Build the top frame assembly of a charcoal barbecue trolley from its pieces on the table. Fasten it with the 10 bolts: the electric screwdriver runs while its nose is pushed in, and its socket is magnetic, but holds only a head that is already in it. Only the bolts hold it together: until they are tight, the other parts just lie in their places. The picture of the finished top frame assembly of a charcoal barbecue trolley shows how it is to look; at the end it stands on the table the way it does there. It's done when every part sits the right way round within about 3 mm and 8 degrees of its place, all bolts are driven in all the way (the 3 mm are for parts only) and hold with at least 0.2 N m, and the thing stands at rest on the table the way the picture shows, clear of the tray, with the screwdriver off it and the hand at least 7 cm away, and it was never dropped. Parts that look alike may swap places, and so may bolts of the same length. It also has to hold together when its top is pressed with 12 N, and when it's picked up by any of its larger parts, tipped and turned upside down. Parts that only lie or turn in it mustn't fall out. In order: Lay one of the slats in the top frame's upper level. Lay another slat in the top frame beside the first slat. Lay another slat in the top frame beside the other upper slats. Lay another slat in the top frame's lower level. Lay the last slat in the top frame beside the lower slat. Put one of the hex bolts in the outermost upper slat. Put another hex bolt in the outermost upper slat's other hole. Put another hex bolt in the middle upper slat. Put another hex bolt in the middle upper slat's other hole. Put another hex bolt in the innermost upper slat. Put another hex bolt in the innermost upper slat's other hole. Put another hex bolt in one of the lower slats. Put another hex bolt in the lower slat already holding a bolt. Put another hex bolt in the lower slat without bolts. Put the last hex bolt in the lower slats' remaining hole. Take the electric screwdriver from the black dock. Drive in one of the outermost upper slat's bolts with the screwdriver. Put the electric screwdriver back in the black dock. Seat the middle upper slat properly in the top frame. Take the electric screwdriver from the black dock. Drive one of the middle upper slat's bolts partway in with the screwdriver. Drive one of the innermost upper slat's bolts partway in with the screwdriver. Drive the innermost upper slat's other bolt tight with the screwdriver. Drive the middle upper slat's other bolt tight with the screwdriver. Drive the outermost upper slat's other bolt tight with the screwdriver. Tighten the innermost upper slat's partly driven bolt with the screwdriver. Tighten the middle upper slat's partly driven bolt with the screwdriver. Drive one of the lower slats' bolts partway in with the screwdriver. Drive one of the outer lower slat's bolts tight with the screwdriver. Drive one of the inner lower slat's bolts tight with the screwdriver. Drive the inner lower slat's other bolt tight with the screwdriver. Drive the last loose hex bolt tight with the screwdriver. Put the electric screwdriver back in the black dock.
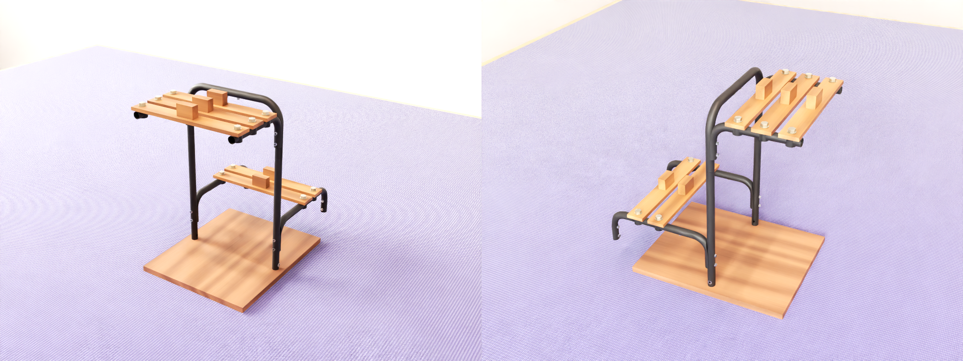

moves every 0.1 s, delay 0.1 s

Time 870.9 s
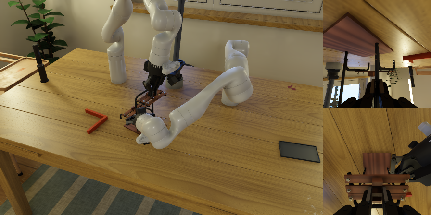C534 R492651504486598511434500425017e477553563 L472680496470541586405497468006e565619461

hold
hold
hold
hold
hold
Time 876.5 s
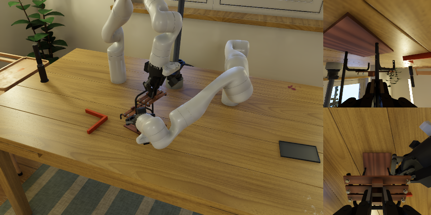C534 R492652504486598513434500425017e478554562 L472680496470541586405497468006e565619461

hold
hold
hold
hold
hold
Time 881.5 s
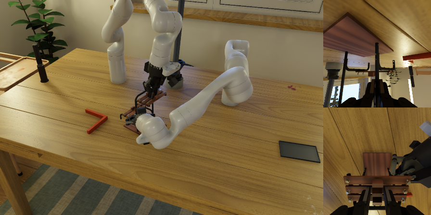C534 R493652504486598513434500425025e478554562 L472680496470541586405497468006e565619461

hold
hold
hold
hold
hold
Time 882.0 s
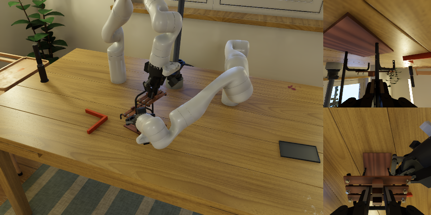C534 R493652504486598513434500425025e478554562 L472680496470541586405497468006e565619461

hold
hold
hold
hold
hold
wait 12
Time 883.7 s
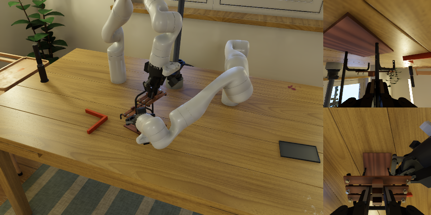C534 R493652504486598513434500425025e478554562 L472680496470541586405497468006e565619461

hold
hold
hold
hold
hold
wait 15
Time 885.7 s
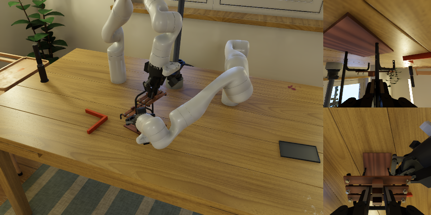C534 R493652504486598513434500425025e478554562 L472680496470541586405497468006e565619461

hold
hold
hold
hold
hold
hold
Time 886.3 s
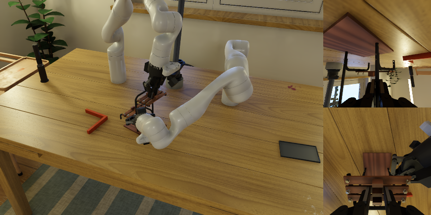C534 R493652504486598513434500425025e478554562 L472680496470541586405497468006e565619461

hold
hold
hold
hold
hold
hold
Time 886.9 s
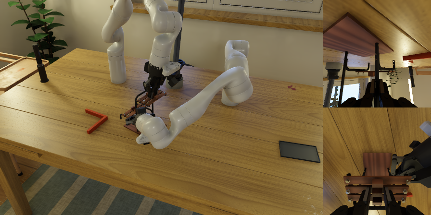C534 R493652504486598513434500425025e478554562 L472680496470541586405497468006e565619461

hold
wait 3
R500496499
R501490499
R496481500499502501500
R488476502499505501500
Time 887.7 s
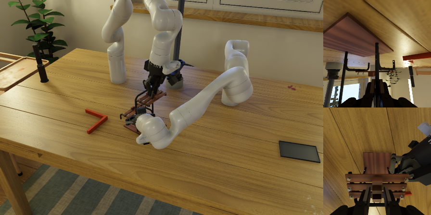C534 R493650504486598513434500425025e477554562 L472680496470541586405497468006e565619461

R473478508498509500500
R458485514497512500536
R450488518496514500500
R450489519497515501500
R449488519497515501500
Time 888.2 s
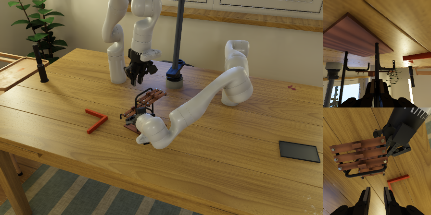C534 R476641509487599510422496438025e468544571 L472680496469541586405497468006e565619461

R449489520497515500500
R449489520496515500500e479483527
R450491521497515501500
R450492522497515501500
R449493523497515501500
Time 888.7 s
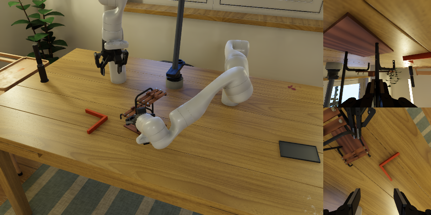C534 R449635519489599508408493462061e455534585 L472680496469541586405497468006e565619461

R451493525497515500500
R452494527497515500500
R452496529498516500500
R453498529498516500500
R454499531497516501500
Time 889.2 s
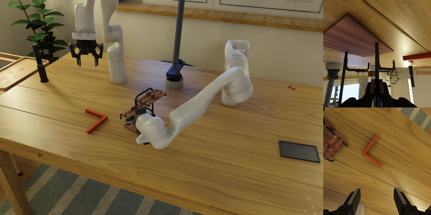C534 R423632533491599505401492491061e444528599 L472680496469541586405497468006e565619461

R455499532497516501500
R456500532498515500500
R456500532498515500500
R456500533497516500500
R456500533497516500500
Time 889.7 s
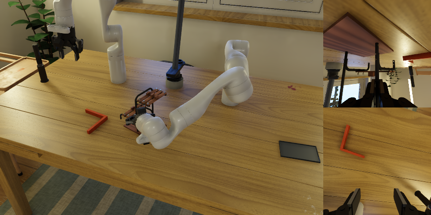C534 R396632552492600502403492524061e438526610 L472680496469541586405497468006e565619461

R456499533498516500500
R456499535499516500500
R457499536498516500500
R459500537498516500500
R461501538498516500500e495502486
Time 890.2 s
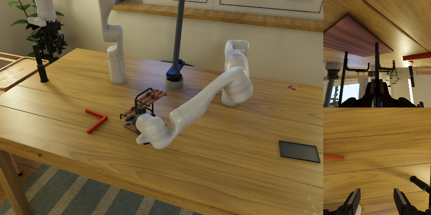C534 R373632570494600500415495552061e435526612 L472680496469541586405497468006e565619461

R462501540499515499500
R463500540499515499500
R463500542499516500500
R464500543498516500500
R465499544498515499500
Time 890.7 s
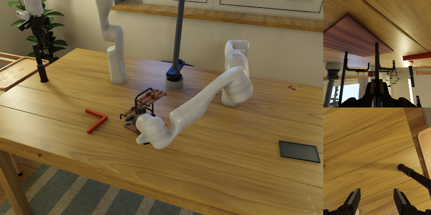C534 R352632592495600499433498574061e429528602 L472680496469541586405497468006e565619461

R465499544499515499500
R466500543499515499500
R468500541499514499500
R471500538499513500500
R478501529499510500500
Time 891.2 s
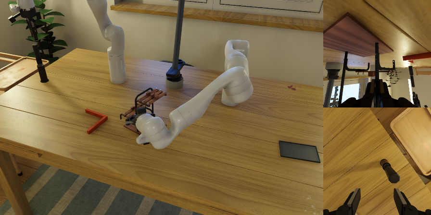C534 R336632612497600498454501589061e409534594 L472680496469541586405497468006e565619461

R485501519499507500500
R492501509
hold
hold
hold
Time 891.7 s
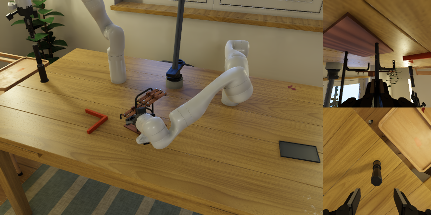C534 R328632622497600497464502593061e399537594 L472680496469541586405497468006e565619461

hold
hold
hold
hold
hold
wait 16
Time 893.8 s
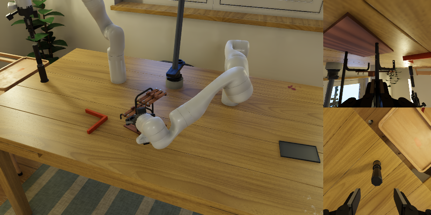C534 R328632621497600497464502593061e399537594 L472680496470541586405497468006e565619461

hold
R500502500
R500508500500498500500
R500516499500496500500e494504495
R499525499500494500500
R499530499500494500500
R499532500501496500500
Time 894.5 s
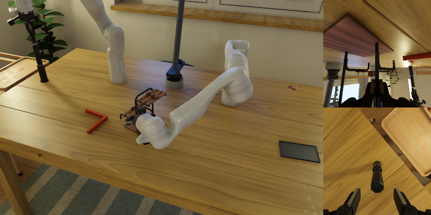C534 R328638621497600497458502591061e397538592 L472680496470541586405497468006e565619461

R500530499500497500500
R500529500
R500526500500500501500
R500520500
R500512500
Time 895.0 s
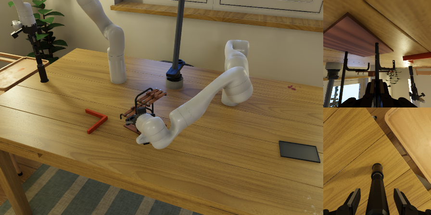C534 R328656621498600497454502589061e391542590 L472680496470541586405497468006e565619461

R500506500
hold
hold
R500499500500500500460
R500499500500500500460
R500500500500500500460
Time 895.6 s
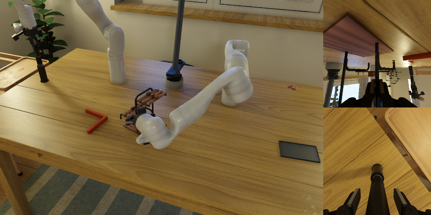C534 R328658621498600497454502589061e390543590 L472680496470541586405497468006e565619461

hold
R500500500500500500460
R500500500500500500490
R500500500500500500490
R500500500500500500490
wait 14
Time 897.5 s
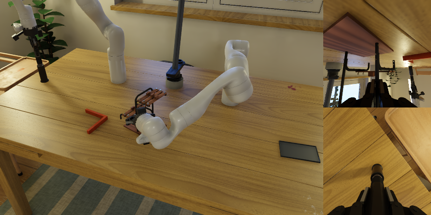C534 R328658621497600497454502589031e390542590 L472680496470541586405497468006e565619461

hold
R500499500
R500495500
R500487500
R499475500e510495501
R500465500
R500458500
R500456501
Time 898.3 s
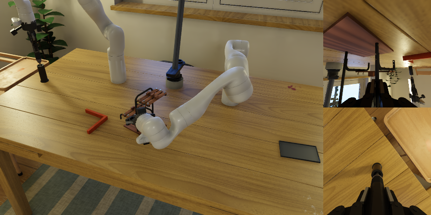C534 R328649621497600497454502589031e394540591 L472680496470541586405497468006e565619461

R500459500
R500464500
R500473500
R500483500
R500492500e499501497
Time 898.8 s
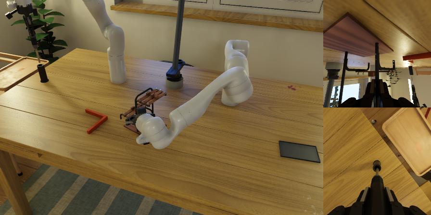C534 R328630621497600497454502589031e401536595 L472680496470541586405497468006e565619461

hold
hold
hold
hold
hold
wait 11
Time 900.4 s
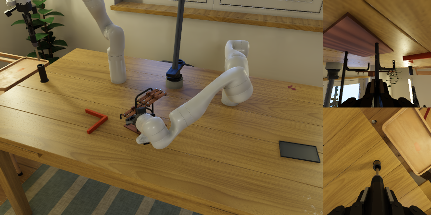C534 R328627621497600497454502589031e400536595 L472680496470541586405497468006e565619461

hold
hold
hold
hold
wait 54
R502499497
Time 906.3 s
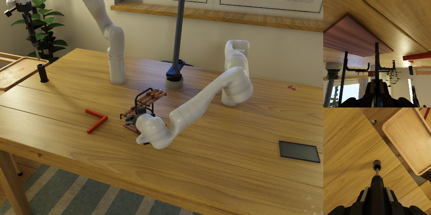C534 R328627621497600497454502589031e400536595 L472680496470541586405497468006e565619461

R505498493500499500500
R512497484
R520496475500498500500
R528496466501496500500
R532494462501496500500
